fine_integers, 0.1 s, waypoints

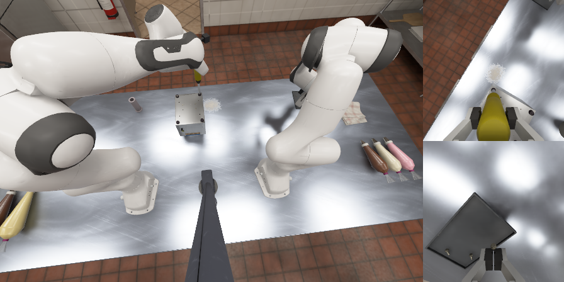R 469 -661 50, 0 0 -100, -62 79 0, 2. L 507 -7 359, 23 -40 -89, -87 -50 0, 32. Camera -102 -6 889, 39 -4 -92, -11 -99 0
46894,-66123,5014,-10250,29694,52,162,50700,-710,35880,24599,-14195,6037,3232

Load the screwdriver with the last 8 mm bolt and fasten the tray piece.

46914,-66111,4951,-10330,29671,57,0,50710,-614,35411,24619,-14224,6027,0
